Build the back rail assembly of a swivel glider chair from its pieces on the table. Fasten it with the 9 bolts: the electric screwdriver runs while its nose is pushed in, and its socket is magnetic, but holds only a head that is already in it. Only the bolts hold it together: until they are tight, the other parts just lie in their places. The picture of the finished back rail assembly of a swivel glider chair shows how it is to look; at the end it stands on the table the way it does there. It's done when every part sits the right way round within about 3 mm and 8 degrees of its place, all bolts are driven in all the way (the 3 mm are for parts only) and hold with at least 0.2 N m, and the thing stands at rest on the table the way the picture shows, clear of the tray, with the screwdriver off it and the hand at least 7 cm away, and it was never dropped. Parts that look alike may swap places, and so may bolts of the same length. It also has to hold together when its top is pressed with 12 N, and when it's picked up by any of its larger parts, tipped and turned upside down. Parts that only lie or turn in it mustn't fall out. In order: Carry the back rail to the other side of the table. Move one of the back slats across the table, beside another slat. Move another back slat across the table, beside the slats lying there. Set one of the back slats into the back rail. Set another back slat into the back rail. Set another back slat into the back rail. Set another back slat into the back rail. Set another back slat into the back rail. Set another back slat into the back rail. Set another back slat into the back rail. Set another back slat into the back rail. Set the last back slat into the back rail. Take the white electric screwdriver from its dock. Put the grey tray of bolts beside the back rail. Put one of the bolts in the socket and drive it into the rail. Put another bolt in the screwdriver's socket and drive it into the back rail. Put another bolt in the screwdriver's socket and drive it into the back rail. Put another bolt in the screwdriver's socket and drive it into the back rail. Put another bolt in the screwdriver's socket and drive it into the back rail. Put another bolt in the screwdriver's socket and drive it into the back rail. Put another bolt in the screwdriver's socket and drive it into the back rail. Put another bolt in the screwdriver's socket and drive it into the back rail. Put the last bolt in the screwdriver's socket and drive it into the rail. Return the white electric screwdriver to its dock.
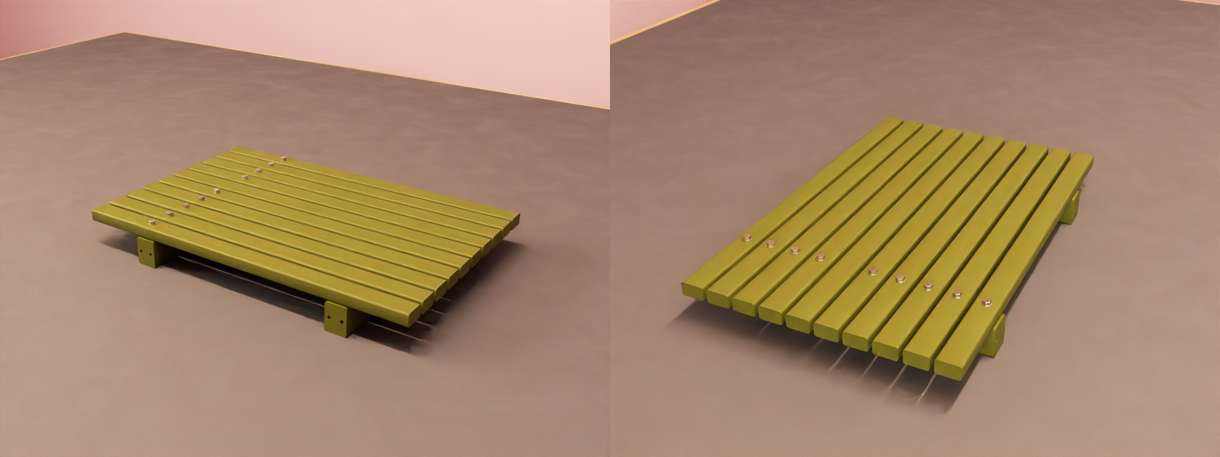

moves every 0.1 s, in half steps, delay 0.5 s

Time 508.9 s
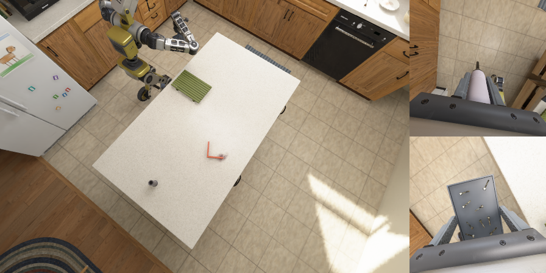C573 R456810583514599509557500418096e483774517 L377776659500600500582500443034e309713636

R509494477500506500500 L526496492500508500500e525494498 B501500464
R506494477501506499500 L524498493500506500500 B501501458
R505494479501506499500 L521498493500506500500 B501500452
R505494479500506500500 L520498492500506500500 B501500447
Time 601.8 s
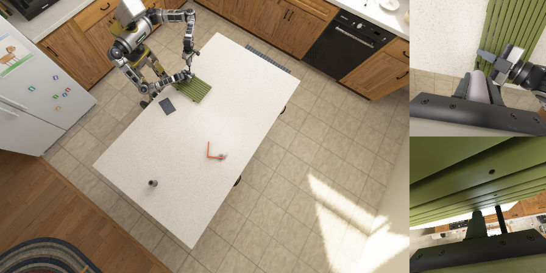C573 R485834500559557557431500572000e384812449 L475803505500600499441500420034e477756577

L500488500
L500486500
hold
hold
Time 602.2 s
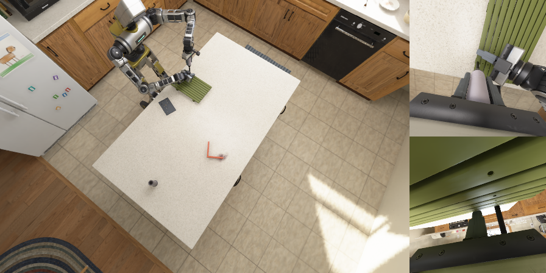C573 R485834500559557557431500572000e383812449 L475803505500600499441500420034e477756577

hold
hold
hold
hold
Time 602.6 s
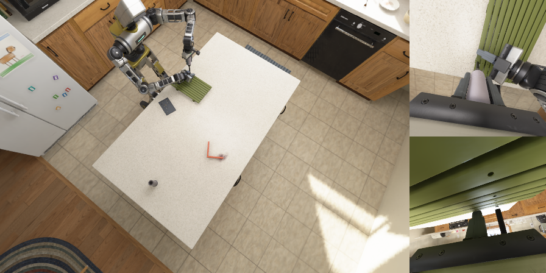C573 R485834500559557557431500572000e383812449 L475802505500600499441500420034e477755577

hold
hold
hold
hold
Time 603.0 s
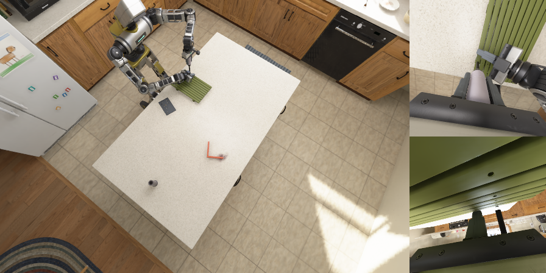C573 R485834500559557557431500572000e383813449 L475801505500600499441500420034e477755576

hold
hold
hold
hold
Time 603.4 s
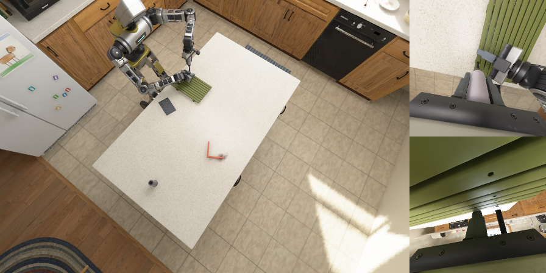C573 R485834500559557557431500572000e383813449 L475801505500600499441500420034e477755576

hold
hold
hold
hold
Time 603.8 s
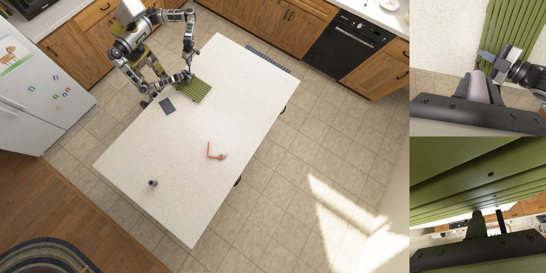C573 R485834500559557557431500572000e383813449 L475801505500600499441500420034e477755576

hold
hold
hold
hold
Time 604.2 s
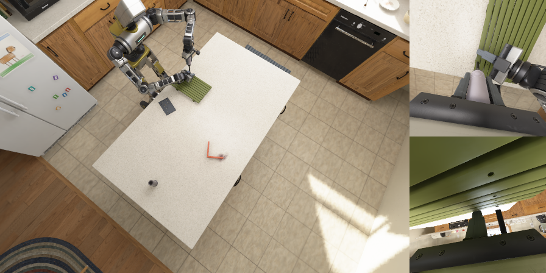C573 R485834500559557557431500572000e383813449 L475801505500600499441500420034e477755576

hold
hold
hold
hold
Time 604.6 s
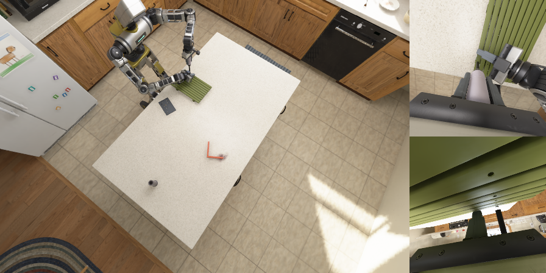C573 R485834500559557557431500572000e383813449 L475801505500600499441500420034e477755576

hold
hold
hold
hold
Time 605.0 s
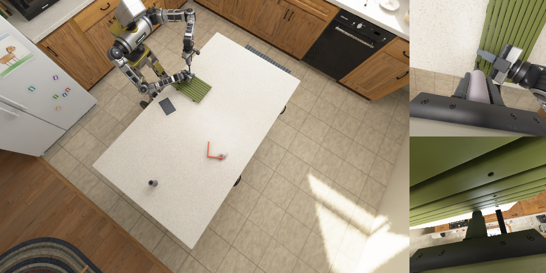C573 R485834500559557557431500572000e383813449 L475801505500600499441500420034e477755576

hold
hold
hold
hold
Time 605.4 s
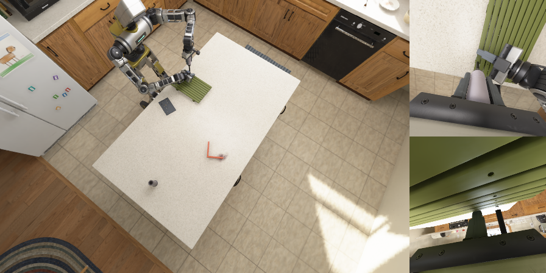C573 R485834500559557557431500572000e383813449 L475801505500600499441500420034e477755576

hold
hold
hold
hold
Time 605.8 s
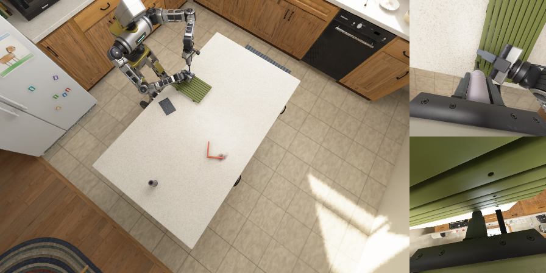C573 R485834500559557557431500572000e383813449 L475801505500600499441500420034e477755576

hold
hold
hold
hold
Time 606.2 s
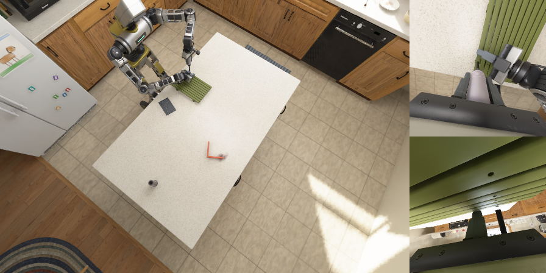C573 R485834500559557557431500572000e383813449 L475801505500600499441500420034e477755576

hold
hold
hold
hold
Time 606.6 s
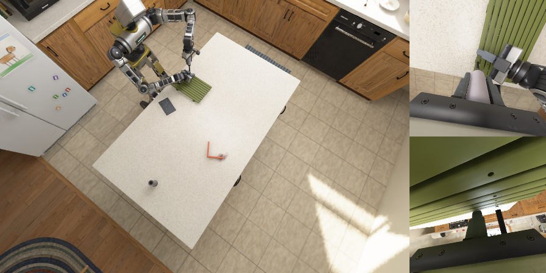C573 R485834500559557557431500572000e383813449 L475801505500600499441500420034e477755576

hold
R499502499 L500494500
R499496499499500501514 L501486499
R489478489499502501510 L501468499
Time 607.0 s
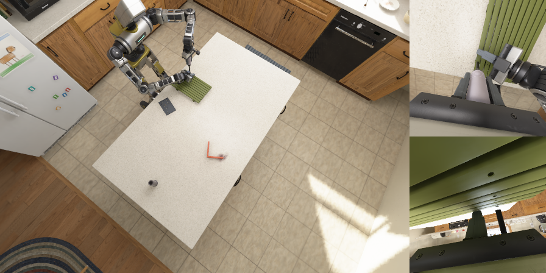C573 R485834500559557557431500572000e383813449 L475801505500600499441500420034e477755576

R475456477 L499452499
R461452454496500504500 L496442490
R454462436491500511500 L493442479
R452478419487500518500 L493444470
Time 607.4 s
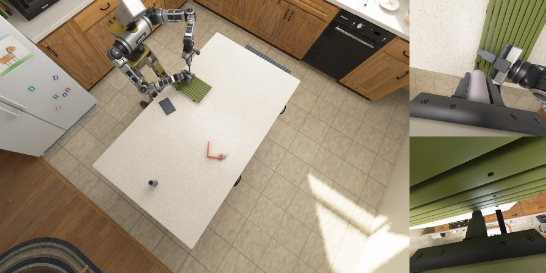C573 R485834500559557557431500572000e383812448 L475801505500600499441500420034e477755576

R449492407480500522500e477460445 L492444466e488458462
R449498404477500525500 L492446463e485448464
R449502404478500527500 L493452465
R449506402478500527500 L495462472
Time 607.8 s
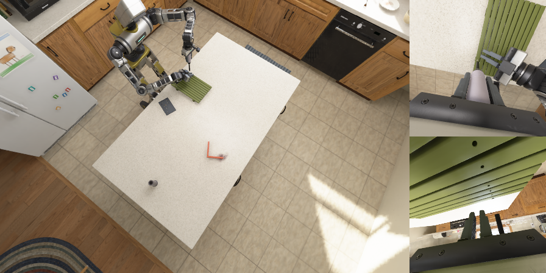C573 R480827494559559555431500573010e380811443 L475792504500600499440499420034e477751575

R449508399477502525500 L495472480
R448510400477502525500 L496482490
R448514403477500525500
R448518403477502525500
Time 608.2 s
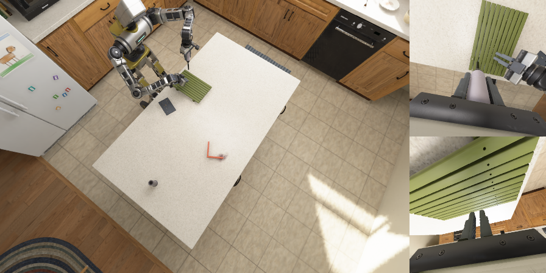C573 R468824472547576544432500573010e374801429 L473779496500600500440500420034e474741565

R445520403477502525500e482470476
R443520407477502525500
R443520413477502525500
R449518419478502524500
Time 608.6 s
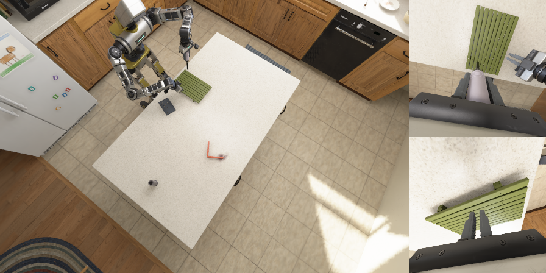C573 R458825453534589532433499574010e370796424 L472774492500600499440500420034e473739561

R456516423481502521500
R470524443487500515500
R482536467491500508500
R493538487496500504500
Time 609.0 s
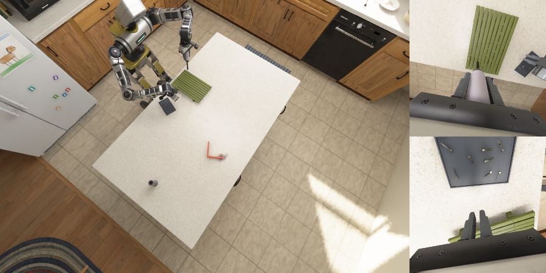C573 R444830429514598513434499575010e365789418 L472774492500600499440500420034e473739562

R499532496
R503518500
R501506501
L500498500
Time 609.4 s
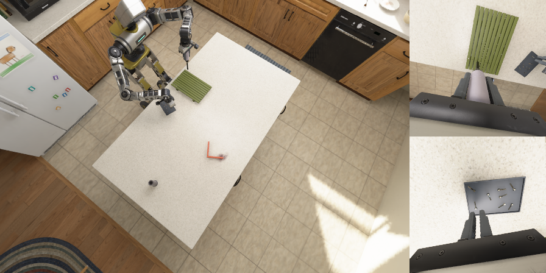C573 R436835415501600501434500575010e364788417 L472774492500600499440500420034e473739562

hold
hold
hold
hold
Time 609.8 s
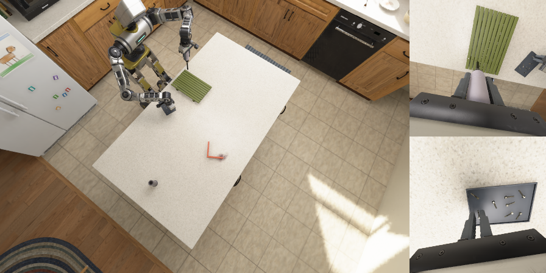C573 R436840414499600500434499575010e364789418 L472774492500600499440500420034e473739562

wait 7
R497508500500504500500
R496516501499508499500
R499518501499508499500
R500514500
R500508500
hold
R500502500500500500490
